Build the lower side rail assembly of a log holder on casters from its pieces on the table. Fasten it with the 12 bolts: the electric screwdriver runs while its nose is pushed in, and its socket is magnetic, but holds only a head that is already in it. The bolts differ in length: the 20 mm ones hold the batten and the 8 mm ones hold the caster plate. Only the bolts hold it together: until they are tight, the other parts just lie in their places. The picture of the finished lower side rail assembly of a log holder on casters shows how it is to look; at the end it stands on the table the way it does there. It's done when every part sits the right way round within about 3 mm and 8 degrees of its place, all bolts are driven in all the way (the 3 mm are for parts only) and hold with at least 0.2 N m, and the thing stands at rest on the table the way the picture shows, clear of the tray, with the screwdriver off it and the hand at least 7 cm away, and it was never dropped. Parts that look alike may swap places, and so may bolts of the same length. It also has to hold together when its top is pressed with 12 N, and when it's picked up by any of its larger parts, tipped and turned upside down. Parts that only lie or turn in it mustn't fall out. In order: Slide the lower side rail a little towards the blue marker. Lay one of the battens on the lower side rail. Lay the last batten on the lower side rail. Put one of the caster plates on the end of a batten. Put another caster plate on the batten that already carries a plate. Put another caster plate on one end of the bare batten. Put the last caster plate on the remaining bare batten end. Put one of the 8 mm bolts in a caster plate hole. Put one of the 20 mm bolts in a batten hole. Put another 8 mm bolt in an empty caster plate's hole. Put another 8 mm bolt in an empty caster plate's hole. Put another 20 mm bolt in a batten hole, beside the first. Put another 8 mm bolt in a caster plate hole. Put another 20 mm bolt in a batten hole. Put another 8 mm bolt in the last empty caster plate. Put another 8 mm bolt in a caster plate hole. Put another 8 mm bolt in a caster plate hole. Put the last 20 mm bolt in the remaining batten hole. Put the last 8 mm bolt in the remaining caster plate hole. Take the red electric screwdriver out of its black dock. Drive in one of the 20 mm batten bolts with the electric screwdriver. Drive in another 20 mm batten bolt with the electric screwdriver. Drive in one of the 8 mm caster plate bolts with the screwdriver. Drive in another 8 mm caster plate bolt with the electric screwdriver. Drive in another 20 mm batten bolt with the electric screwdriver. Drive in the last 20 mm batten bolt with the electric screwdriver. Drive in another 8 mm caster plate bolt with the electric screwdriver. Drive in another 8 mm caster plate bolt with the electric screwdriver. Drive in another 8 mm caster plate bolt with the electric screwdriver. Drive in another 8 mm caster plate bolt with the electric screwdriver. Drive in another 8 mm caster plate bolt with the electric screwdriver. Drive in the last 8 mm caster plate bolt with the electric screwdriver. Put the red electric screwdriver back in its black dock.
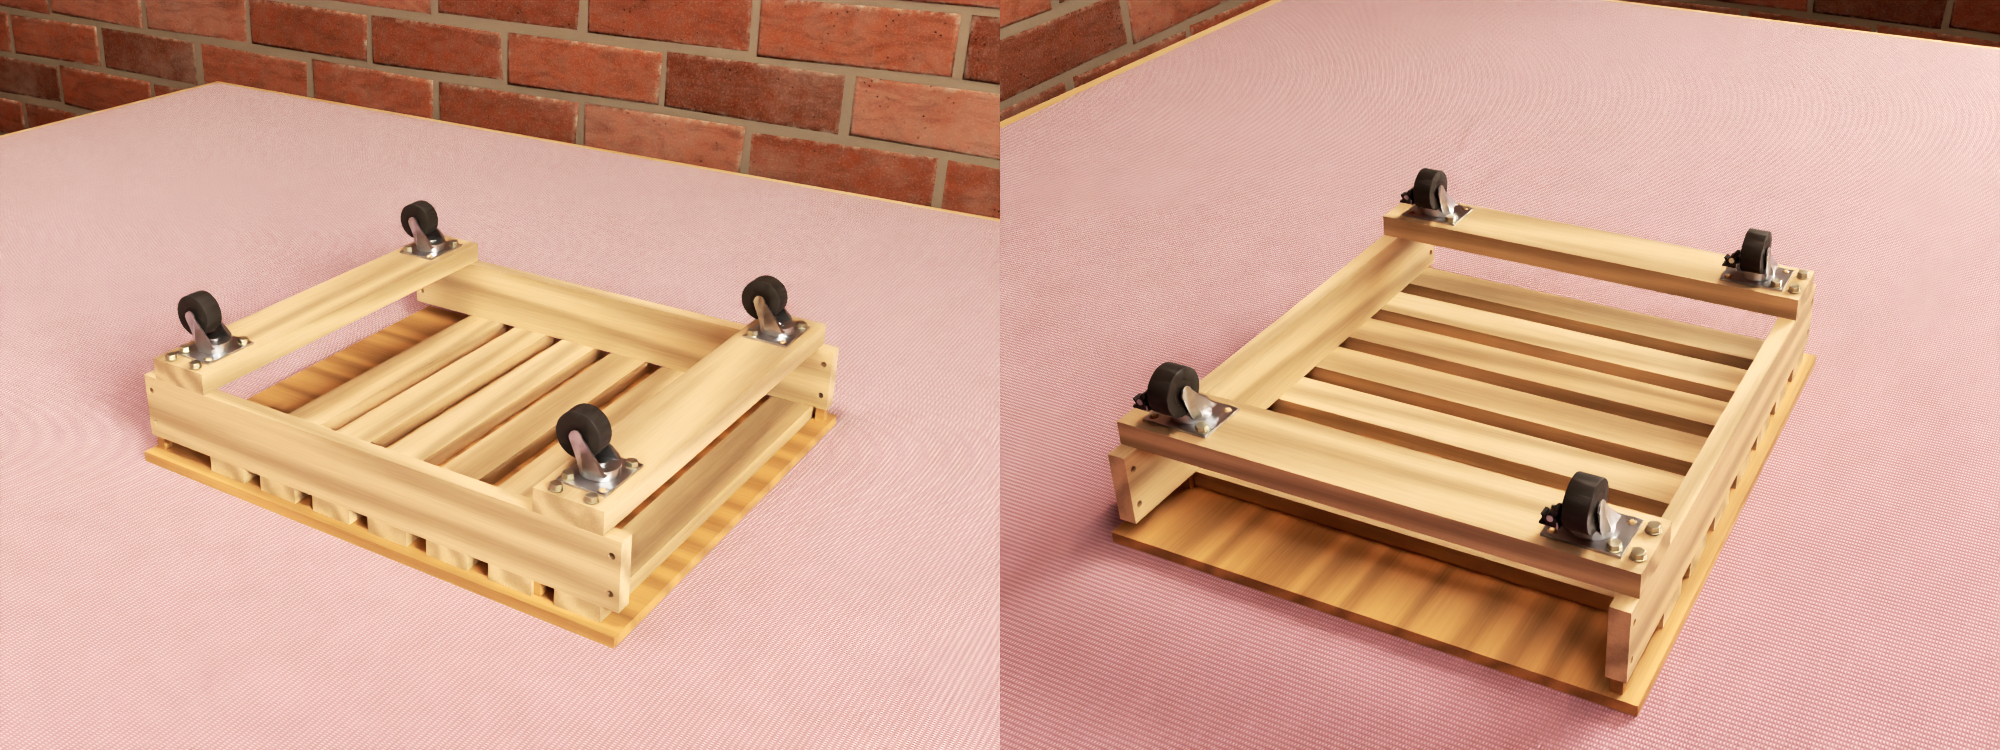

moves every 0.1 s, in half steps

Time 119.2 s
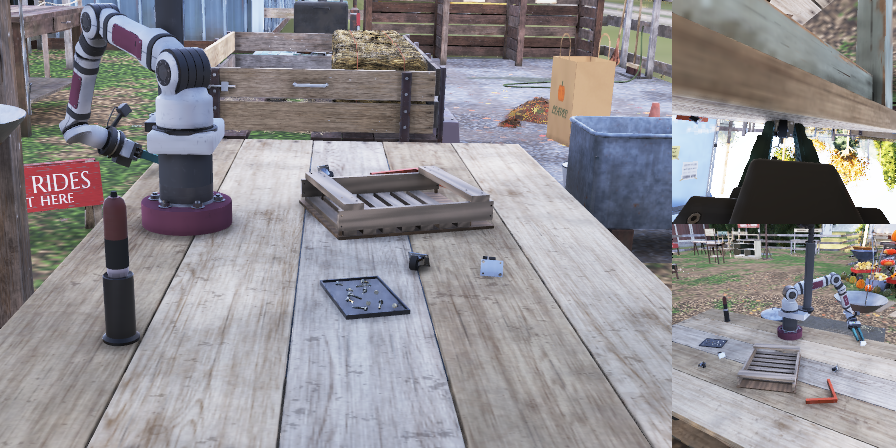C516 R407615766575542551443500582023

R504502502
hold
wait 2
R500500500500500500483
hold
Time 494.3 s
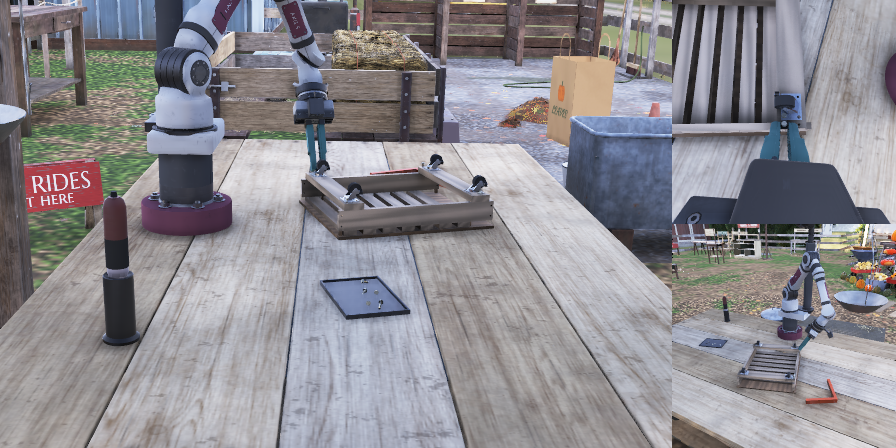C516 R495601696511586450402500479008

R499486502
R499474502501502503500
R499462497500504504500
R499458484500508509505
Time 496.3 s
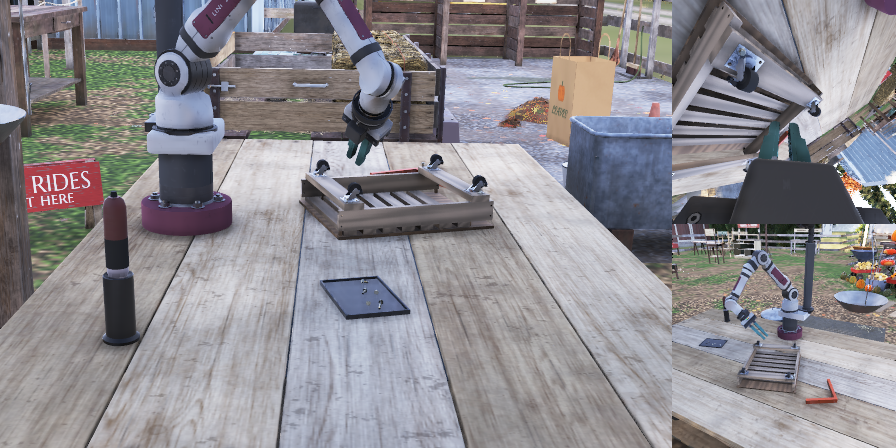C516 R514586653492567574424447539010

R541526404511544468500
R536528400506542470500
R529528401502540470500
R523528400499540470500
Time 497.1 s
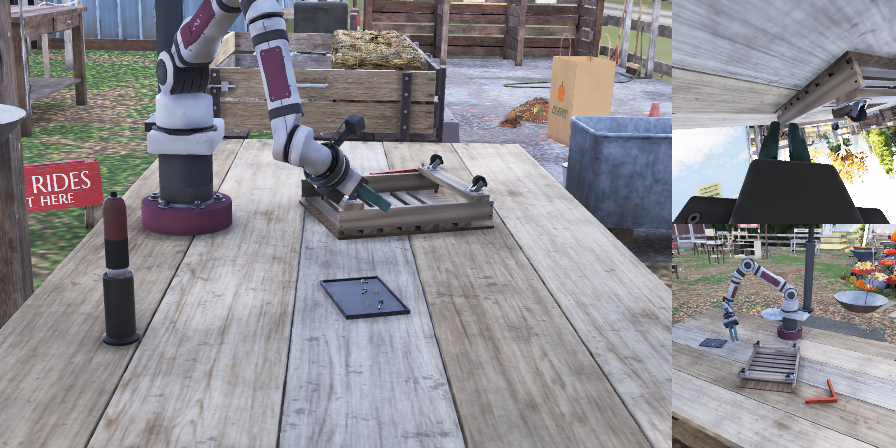C516 R524596608561551561442476578010

R482524395487536480500
R477522397486534482500
R466526401485534486500
R458532408486534488500
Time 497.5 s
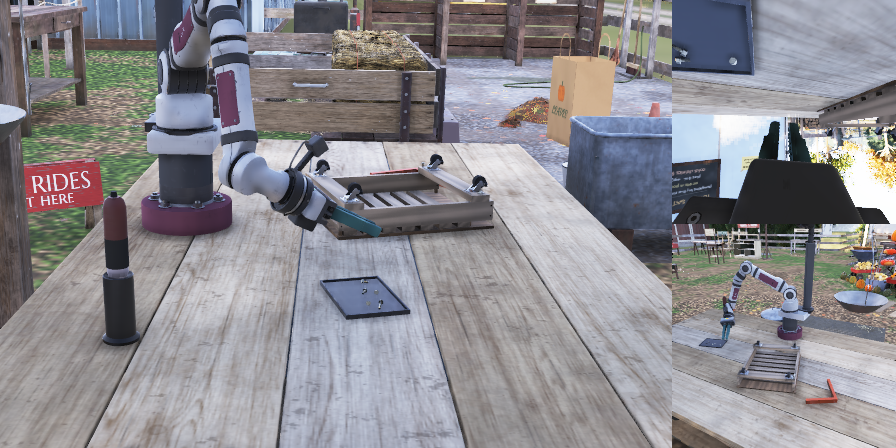C516 R519601586580545538462491592010

R459534420487530491500
R468534438487522494500
R484534465493512496500
R496532489
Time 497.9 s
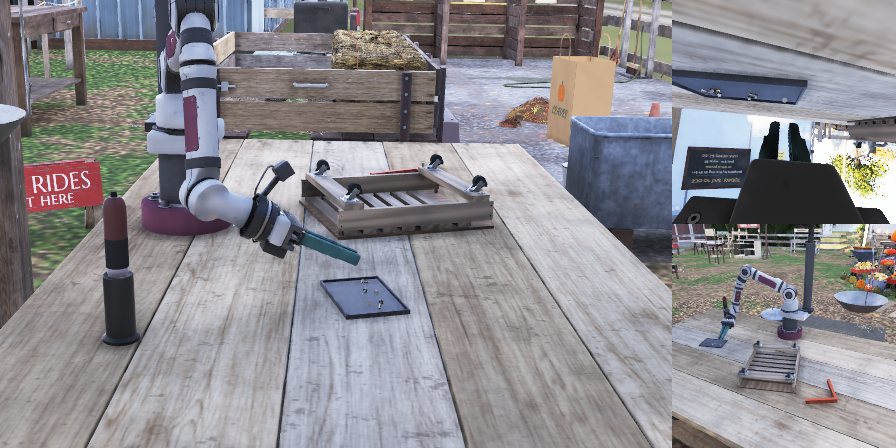C516 R512607572588542521477500597010

hold
R501506503
hold
hold
hold
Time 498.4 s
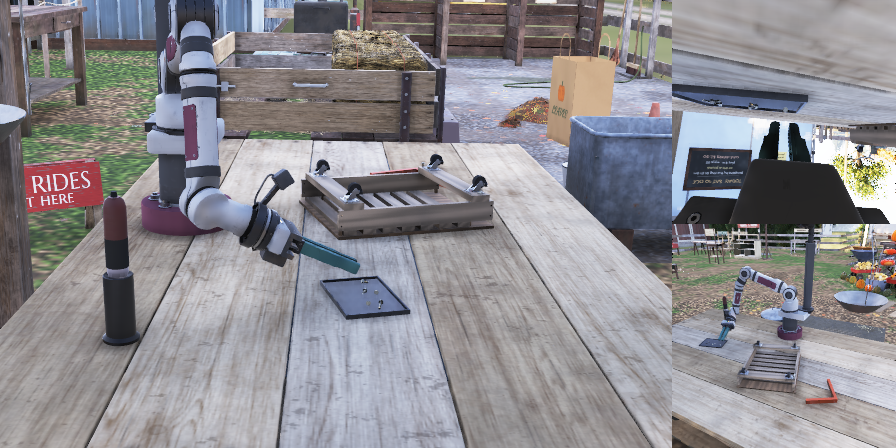C516 R512610572588543521477500597010

hold
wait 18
R506506501
R512512504
R514514503
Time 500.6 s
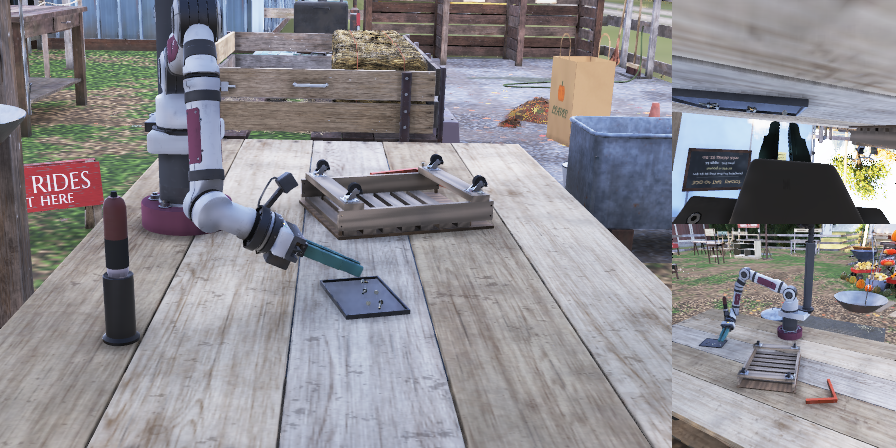C516 R514611572588543521477500597010

R516514503
R513512504
R508510502
R504506497
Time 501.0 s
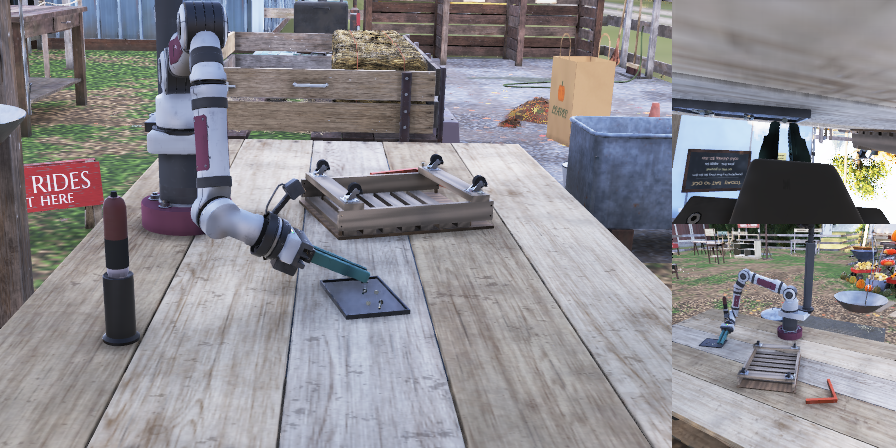C516 R516614572588543521477500597010

R502502496
R503500495
R503498495500498500500
R500500496500490500500
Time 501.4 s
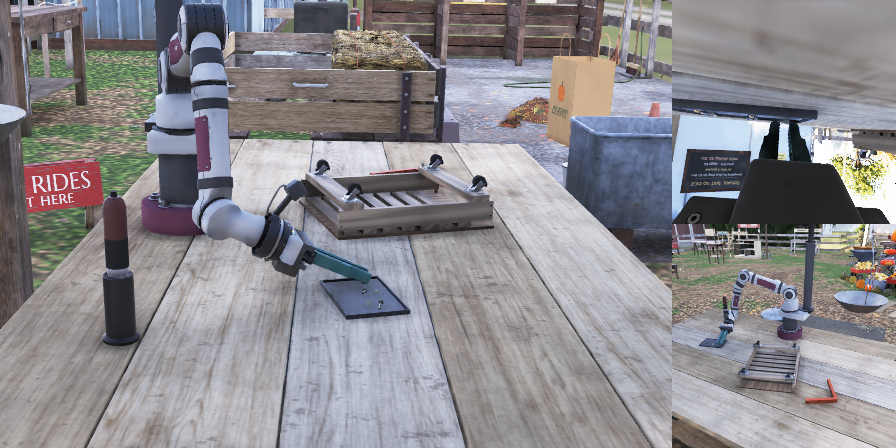C516 R517614571588543522476500597010

R498502499500480500500
R496504503500476500500
R498506504500476500500
R499506502500486500500
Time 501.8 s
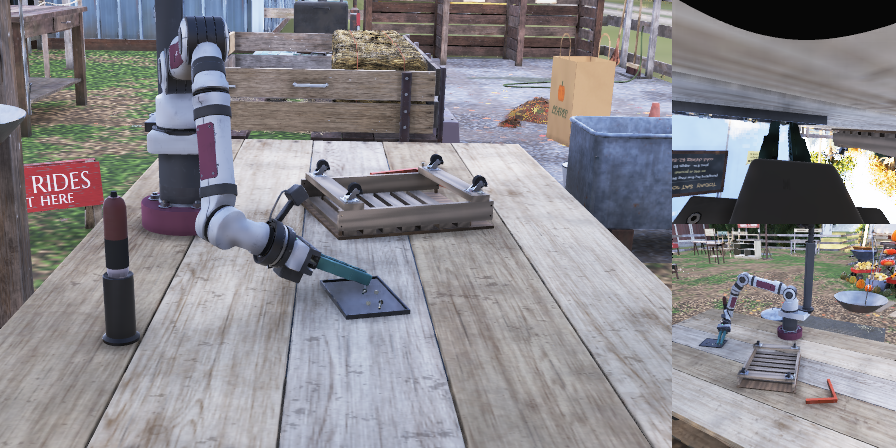C516 R516615572583543536460500592010

hold
hold
hold
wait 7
R501498498500496500500
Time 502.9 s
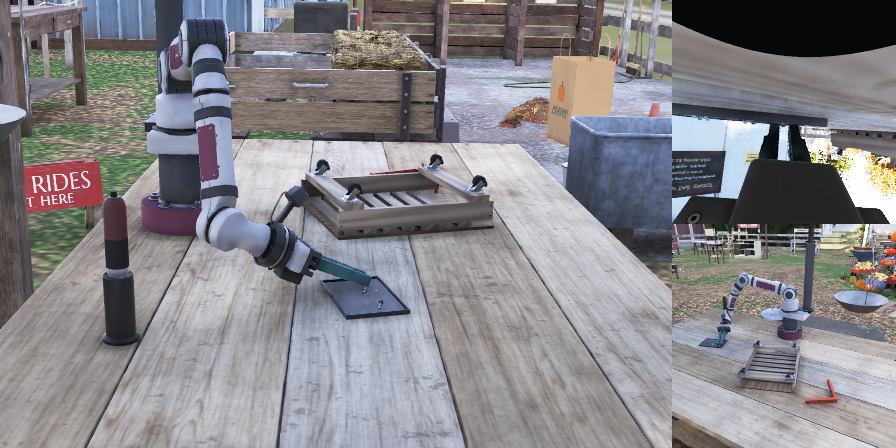C516 R516615572583543537460500591010

R502498496500492500500
R502498496499492502500
R500500500
hold
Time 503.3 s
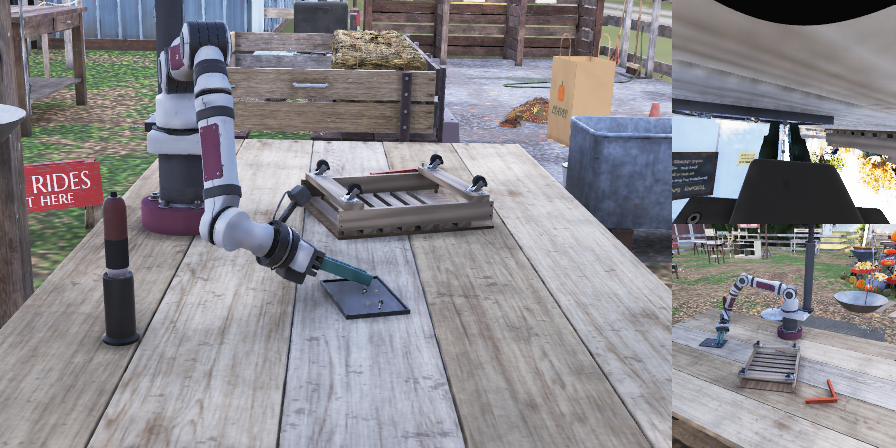C516 R516615572581544540455500589010

hold
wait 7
R500500500500500500496
hold
hold
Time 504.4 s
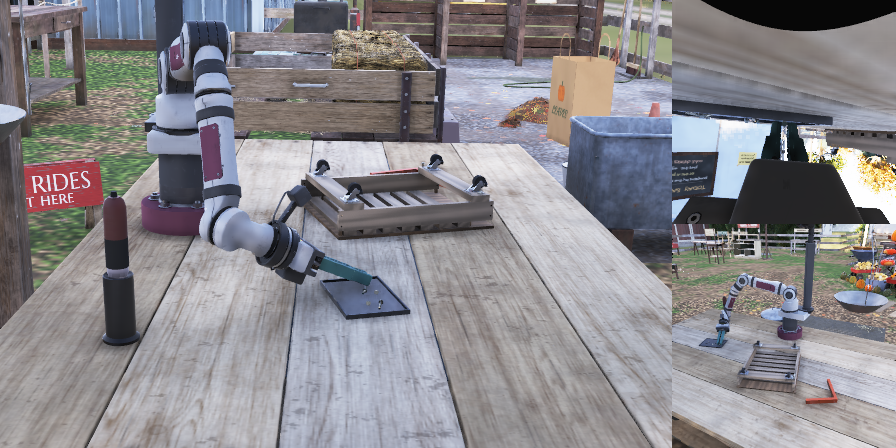C516 R516615572581543540455500590007

hold
hold
R500500500500500500497
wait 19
R500498500
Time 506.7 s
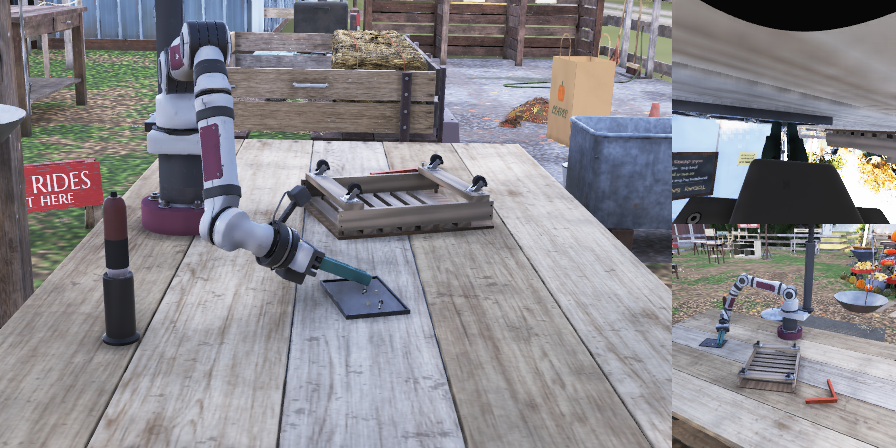C516 R516615572581543540455500590006

R502488501500498500500
R508478506500496500500
R523472527500484504500
R539472548500472509500
